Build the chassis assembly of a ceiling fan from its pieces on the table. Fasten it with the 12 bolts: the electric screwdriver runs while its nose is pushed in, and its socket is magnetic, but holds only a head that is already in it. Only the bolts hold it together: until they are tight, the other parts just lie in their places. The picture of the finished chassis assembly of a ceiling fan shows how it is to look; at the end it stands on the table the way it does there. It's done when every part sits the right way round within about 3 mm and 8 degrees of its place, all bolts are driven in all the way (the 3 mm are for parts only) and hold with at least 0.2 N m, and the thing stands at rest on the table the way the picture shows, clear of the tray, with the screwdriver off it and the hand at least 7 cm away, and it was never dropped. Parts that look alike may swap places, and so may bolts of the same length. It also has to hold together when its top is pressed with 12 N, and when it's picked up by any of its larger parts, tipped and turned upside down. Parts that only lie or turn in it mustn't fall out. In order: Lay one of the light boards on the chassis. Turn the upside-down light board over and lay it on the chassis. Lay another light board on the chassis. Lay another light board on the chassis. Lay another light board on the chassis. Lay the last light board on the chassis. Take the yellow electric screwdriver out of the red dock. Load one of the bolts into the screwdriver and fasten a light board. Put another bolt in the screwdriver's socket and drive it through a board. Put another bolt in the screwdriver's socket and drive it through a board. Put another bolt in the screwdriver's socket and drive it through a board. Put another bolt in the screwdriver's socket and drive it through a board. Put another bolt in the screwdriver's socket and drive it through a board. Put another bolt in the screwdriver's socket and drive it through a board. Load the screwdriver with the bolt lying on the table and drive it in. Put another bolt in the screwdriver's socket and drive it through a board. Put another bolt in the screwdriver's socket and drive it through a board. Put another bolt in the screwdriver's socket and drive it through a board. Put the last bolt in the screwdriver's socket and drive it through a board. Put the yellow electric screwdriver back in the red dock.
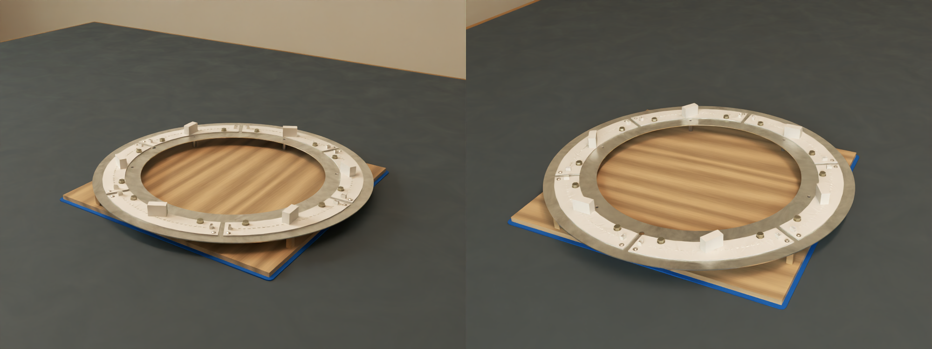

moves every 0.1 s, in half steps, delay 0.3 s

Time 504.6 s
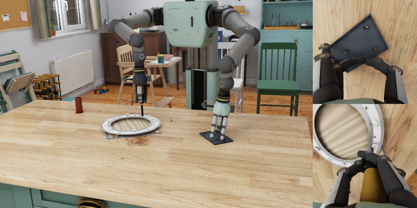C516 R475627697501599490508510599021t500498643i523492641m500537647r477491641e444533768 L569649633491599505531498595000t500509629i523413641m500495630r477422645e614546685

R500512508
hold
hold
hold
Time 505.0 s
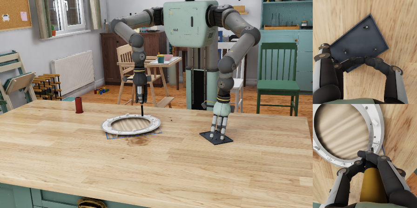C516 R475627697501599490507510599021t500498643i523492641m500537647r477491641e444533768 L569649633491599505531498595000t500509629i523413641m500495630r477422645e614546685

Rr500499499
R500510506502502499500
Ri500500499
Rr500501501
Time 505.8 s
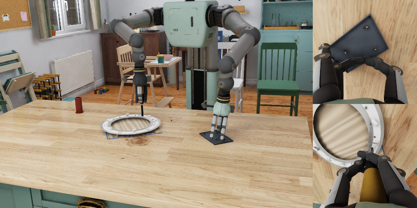C516 R475627697501600491508509599021t500498643i523492640m500537647r477491641e445533767 L569649633491599505531498595000t500509629i523413641m500495630r477422645e614546685

R500508508t500510494i500502501m500474493r500502501
R500502508t500506497i500505503m500478496r500505503e500506500
R500496506t500504498i500507504m500481497r500507504
Rt500503498i500508503m500483497r500507503
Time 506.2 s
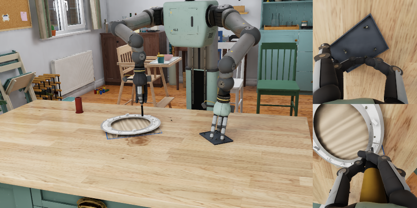C516 R475627698501600491508509599021t500497644i523493641m500536647r477492641e444538768 L569649633491599505531498595000t500509629i523413641m500495630r477422645e614546685

Rt500502499i500506502m500484498
R500504506504500499500t500502499i500503501m500486498r500503501e513494489
R501504504508500500500t500501499m500487498
R501504504508498500500m500489498e523488481
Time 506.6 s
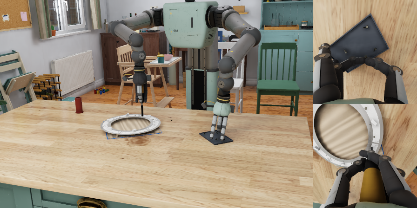C516 R475626698501600491508508599023t500496644i523498644m500536647r477497644e444536768 L569648633491599505531498595000t500509629i523413641m500495630r477422645e614546685

R501506504508498500500t500502499
R501504504509500498500m500491498e523488481
R500506508511500499500i500502501m500491499
R500504508511500499500t500503499m500492499e525490482
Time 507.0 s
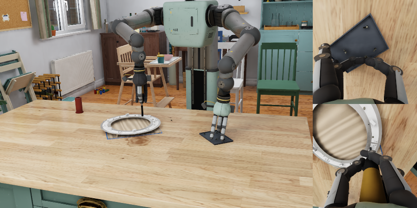C516 R475626697501600497507503600023t500494644i523498644m500534648r477498644e448533765 L569649633491599505531498595000t500509629i523413641m500495630r477422645e614545685

Rm500493499 Le490500499
R500508508504500499500i500501500m500494499
R500510508i500499499r500503501
R500514508m500495499e513502491
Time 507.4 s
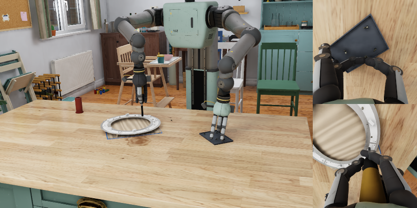C516 R475626697502600502508498600023t500492645i523500645m500533648r477498644e451530762 L569648632491599505531498595000t500509629i523413641m500495630r477422645e614546685

Ri500501500
R500508506502500500500i500501500
Ri500503501
Ri500502501
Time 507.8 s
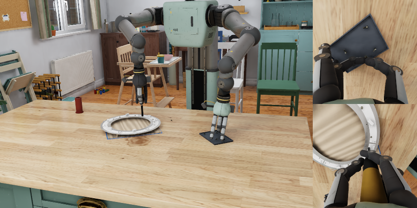C516 R475627698502600502507498600024t500491645i523498643m500533648r477501645e452529761 L569649633491599505531498595000t500509629i523413641m500495630r477422645e614546685

Ri500504502
Rt500505498
Rt500510495i500499500m500493499r500498499
Rt500519490i500494497m500488498r500493497
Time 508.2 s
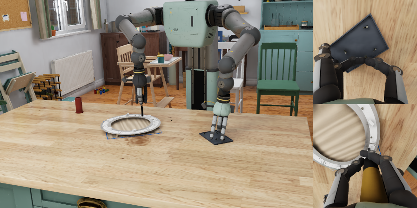C516 R475627698501600502507497600024t500492645i523498643m500533647r477501645e453529761 L569649633491599505531498595000t500509629i523413641m500495630r477422645e614546685

Rt500527483i500489494m500482496r500489494
Ri500494496m500481496r500490495
Ri500500499m500479495r500494497
Ri500504502m500478495r500498499
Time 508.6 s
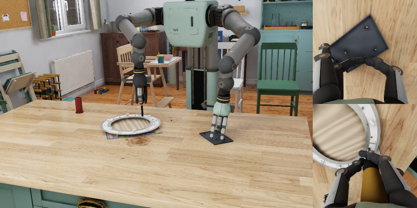C516 R476627697502600502507498600021t500495644i523489639m500534648r477493642e453529761 L569649633491599505531498595000t500509629i523413641m500495630r477422645e614546685

Ri500502502r500501501
hold
Ri500501501
hold
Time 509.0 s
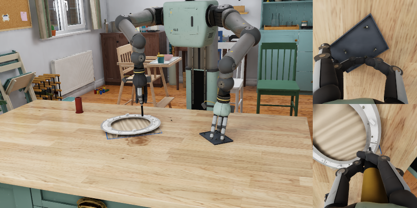C516 R476627697502600501507498600021t500495644i523491640m500533648r477491640e452529761 L569649633491599505531498595000t500509629i523413641m500495630r477422645e614546685

Rr500500499
hold
hold
Rr500501501
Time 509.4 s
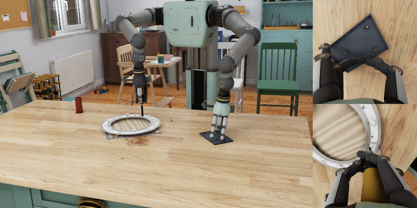C516 R476627697502600501508498600021t500495644i523491640m500533648r477491641e452529761 L569649633491599505531498595000t500509629i523413641m500495630r477422645e614546685

hold
hold
hold
Ri500502501
Rt500525484r500499500
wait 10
Ri500502502
hold
hold
hold
Ri500501500
hold
Rr500501500
Ri500502501
hold
hold
hold
hold
Rm500478494
hold
L499492506
R499506512i500503501e513496491 L496484509
R499502512 L485476517503504503500
R499496512e512488493 L474470529509508506500
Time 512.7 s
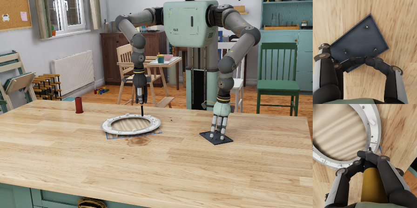C516 R476627697502600501508499600021t500495644i523492641m500534648r477491641e452529761 L569649633491599505531498595000t500509629i523413641m500495630r477422645e614546685

R500490515 L458472543514512512500
R502482515502498499500 L446480561520518518500
R508468517497492495500t500525483 L437490571525524523500
R518462519490486491500t500524484m500477494 L431494577528526528500e454506495
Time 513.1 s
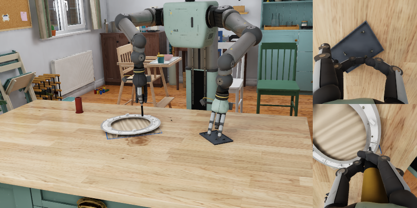C516 R476626697502600501508499600021t500495644i523492640m500533648r477491641e452526761 L563643638486598511536495593000t500509629i523413641m500495630r477422645e615544685

R530464520479478486500i500500501m500475494r500499500 L431500577529526532500
R538468522469470482500 L429502575529526534500
R543470525461466482500i500499500 L431506577527524534500e444526500
R549468527455464482500e428528583 L429502577526524535500e447518499
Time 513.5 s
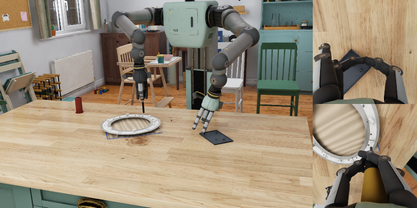C516 R478620700507600495500505600021t500497643i523494641m500536648r477492641e443522768 L550642652474592531552487584000t500509629i523413641m500495630r477422645e609546684

R552470530453462484500 L429502577526522537500
R552472530450464485500t500522485 L429502575523520539500
R550472523451468490500m500474494 L434494574521516538500
R548480522456472493500 L438484573518514534500
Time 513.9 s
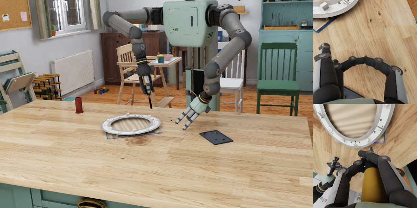C516 R490614705526591467474540588021t500497643i523493642m500536648r477491641e428526785 L533643670459571556572488568000t500509628i523413641m500495630r477422645e599551684

R540488514464480495500 L449474563513510524500
R529494507472486495500 L460472552508506517500
R520498503482492498500i500499499 L474480537506502510500
R512500501492496498500 L486488523
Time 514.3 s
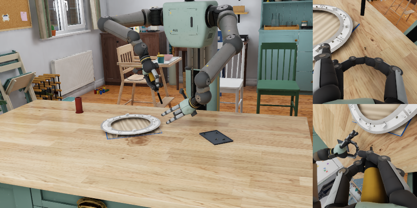C516 R500609708539574446462567564021t500497643i523493642m500536648r477491641e421533798 L519640685451552570581498559000t500509628i523413641m500495630r477422645e593557687

R504500499498498500500 L495494511
R502500500
R501500502498500500500
hold
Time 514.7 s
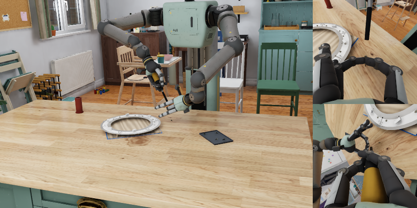C516 R503609708543569442460572557021t500497643i523493641m500536648r477491641e420537800 L515637690449548571582500558000t500509628i523413641m500495630r477422645e595559687

hold
hold
hold
hold
